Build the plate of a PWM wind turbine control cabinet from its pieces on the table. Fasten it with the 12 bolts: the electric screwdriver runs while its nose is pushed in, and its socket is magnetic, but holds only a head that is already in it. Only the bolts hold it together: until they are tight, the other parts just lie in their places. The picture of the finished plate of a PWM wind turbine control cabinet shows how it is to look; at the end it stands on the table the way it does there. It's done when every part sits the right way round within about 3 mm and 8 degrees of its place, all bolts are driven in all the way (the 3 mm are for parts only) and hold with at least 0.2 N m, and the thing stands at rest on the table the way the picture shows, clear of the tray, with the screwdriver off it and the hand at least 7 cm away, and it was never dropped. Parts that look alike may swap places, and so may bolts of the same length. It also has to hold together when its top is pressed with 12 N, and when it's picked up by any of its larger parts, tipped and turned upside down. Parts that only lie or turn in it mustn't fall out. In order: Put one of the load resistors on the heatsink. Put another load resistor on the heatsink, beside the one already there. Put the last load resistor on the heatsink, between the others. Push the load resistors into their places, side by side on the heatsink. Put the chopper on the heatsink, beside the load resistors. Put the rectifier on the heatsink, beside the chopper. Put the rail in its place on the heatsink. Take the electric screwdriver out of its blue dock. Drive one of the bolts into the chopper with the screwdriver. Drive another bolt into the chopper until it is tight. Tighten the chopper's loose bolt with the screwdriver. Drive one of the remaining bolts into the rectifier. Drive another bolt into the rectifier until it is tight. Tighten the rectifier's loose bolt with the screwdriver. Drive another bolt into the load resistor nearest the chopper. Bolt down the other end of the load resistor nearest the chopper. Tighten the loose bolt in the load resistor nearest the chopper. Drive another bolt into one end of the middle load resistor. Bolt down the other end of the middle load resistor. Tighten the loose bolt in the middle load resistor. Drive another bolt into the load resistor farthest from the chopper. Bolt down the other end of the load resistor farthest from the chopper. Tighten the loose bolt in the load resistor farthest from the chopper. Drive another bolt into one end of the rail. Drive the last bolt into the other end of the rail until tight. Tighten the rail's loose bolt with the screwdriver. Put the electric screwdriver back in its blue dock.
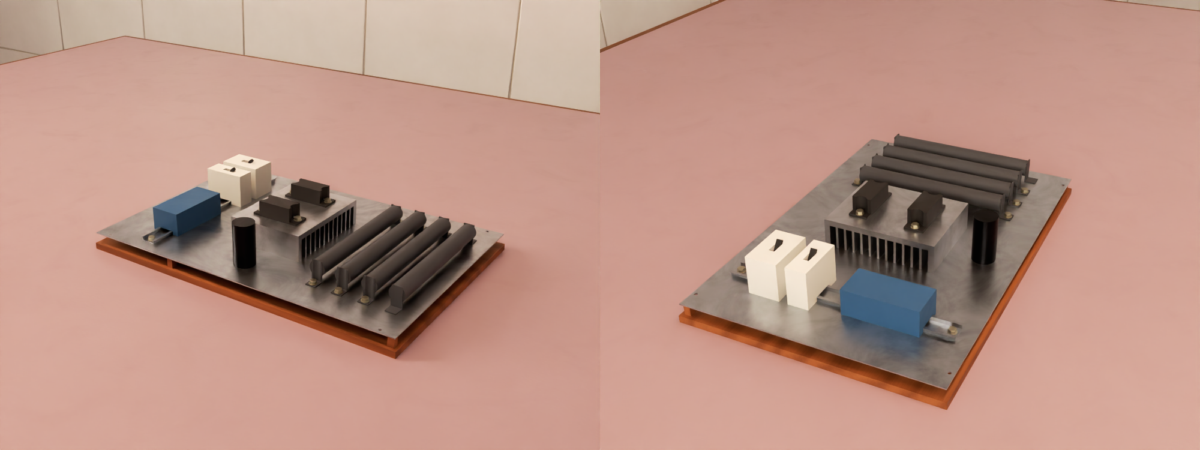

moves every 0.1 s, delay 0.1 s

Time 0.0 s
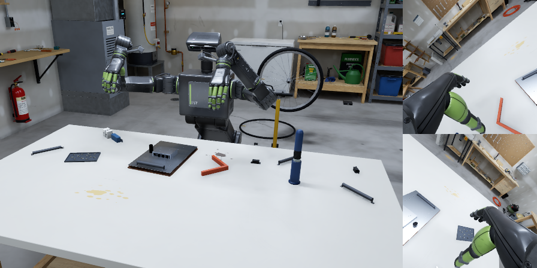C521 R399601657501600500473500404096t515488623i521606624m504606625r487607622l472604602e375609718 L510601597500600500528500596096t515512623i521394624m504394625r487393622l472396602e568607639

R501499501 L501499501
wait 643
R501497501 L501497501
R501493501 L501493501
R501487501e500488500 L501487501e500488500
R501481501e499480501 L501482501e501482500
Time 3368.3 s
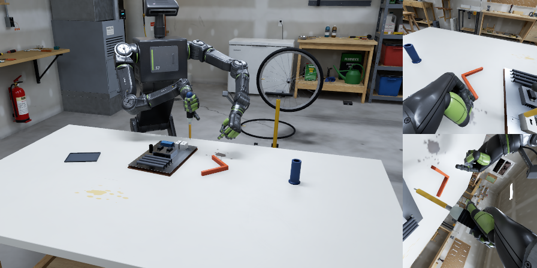C521 R475625637455526414589505455000t565596578i521530570m505529560r489528555l473537570e405631694 L518656639437577491474490596000t521456580i517453624m506456574r490460566l478462560e547594740

R500517501
R499513501
R499510500
R499506500500500499500
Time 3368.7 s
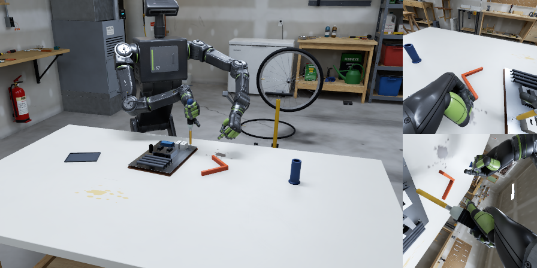C521 R476633637454526415589505454000t565596578i521530570m505529560r489528555l473537570e404634696 L518656639437577491474490596000t521456580i517453624m506456574r490460566l478462560e547594740

hold
hold
hold
hold
hold
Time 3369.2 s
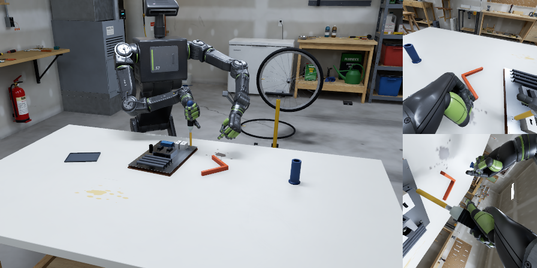C521 R476634637455526415589505454000t565596578i521530570m505529560r489528555l473537570e404634697 L518656639437577491474490596000t521456580i517453624m506456574r490460566l478462560e547594740

hold
hold
hold
hold
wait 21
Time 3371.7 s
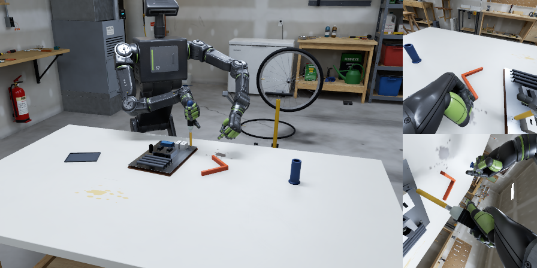C521 R476634637455526415589505454000t565596578i521530570m505529560r489528555l473537570e404634697 L518656639437577491474490596000t521456580i517453624m506456574r490460566l478462560e547594740

hold
hold
hold
hold
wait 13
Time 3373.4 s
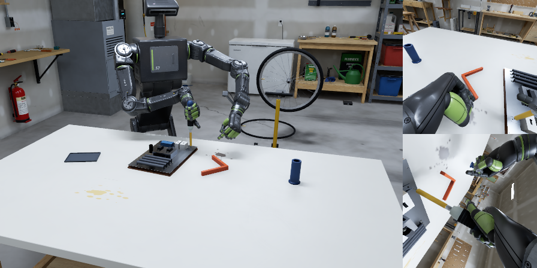C521 R476634637455526415589505454000t565596578i521530570m505529560r489528555l473537570e404634697 L518656639437577491474490596000t521456580i517453624m506456574r490460566l478462560e547594740

hold
hold
hold
hold
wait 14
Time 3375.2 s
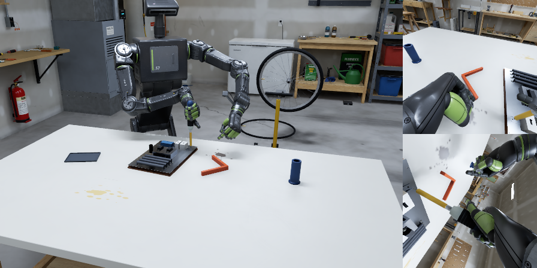C521 R476634637455526415589505454000t565596578i521530570m505529560r489528555l473537570e404634697 L518656639437577491474490596000t521456580i517453624m506456574r490460566l478462560e547594740

hold
hold
hold
hold
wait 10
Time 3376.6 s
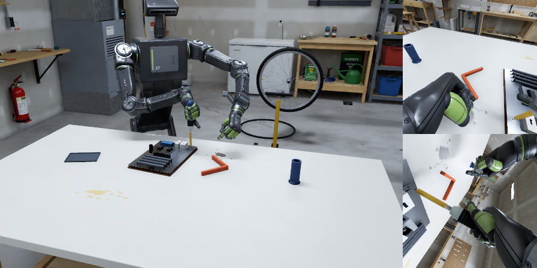C521 R476634637455526415589505454000t565596578i521530570m505529560r489528555l473537570e404634697 L518656639437577491474490596000t521456580i517453624m506456574r490460566l478462560e547594740

hold
hold
hold
hold
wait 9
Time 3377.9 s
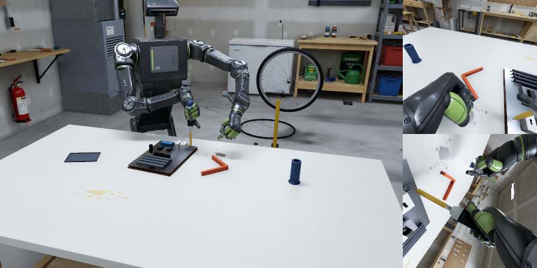C521 R476634637455526415589505454000t565596578i521530570m505529560r489528555l473537570e404634697 L518656639437577491474490596000t521456580i517453624m506456574r490460566l478462560e547594740

hold
hold
hold
hold
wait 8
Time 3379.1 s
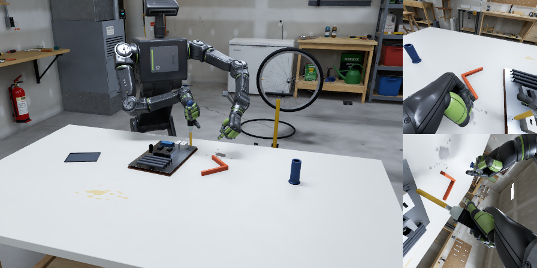C521 R476634637455526415589505454000t565596578i521530570m505529560r489528555l473537570e404634697 L518656639437577491474490596000t521456580i517453624m506456574r490460566l478462560e547594740

hold
hold
hold
hold
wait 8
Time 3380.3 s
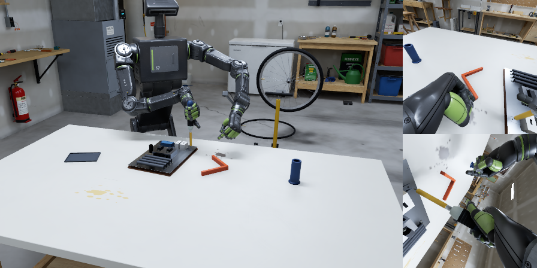C521 R476634637455526415589505454000t565596578i521530570m505529560r489528555l473537570e404634697 L518656639437577491474490596000t521456580i517453624m506456574r490460566l478462560e547594740

hold
hold
hold
hold
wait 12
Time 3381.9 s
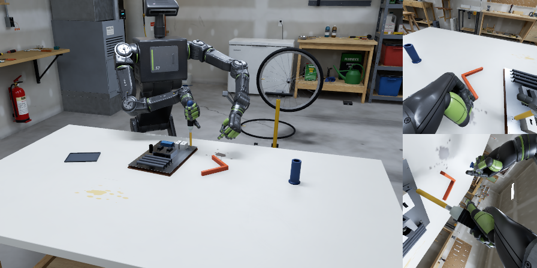C521 R476634637455526415589505454000t565596578i521530570m505529560r489528555l473537570e404634697 L518656639437577491474490596000t521456580i517453624m506456574r490460566l478462560e547594740

hold
hold
hold
hold
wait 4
